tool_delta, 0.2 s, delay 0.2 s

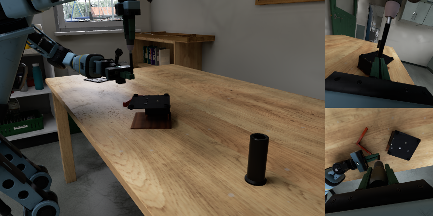R -124 60 1064, 0 100 0, 49 1 -87, 35. L -131 217 1072, 56 1 -83, -83 0 -56, 3. Base. Camera 356, -1 31 95, 100 2 0

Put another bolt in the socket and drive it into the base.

R499500502500499500465 L503500500500501500503
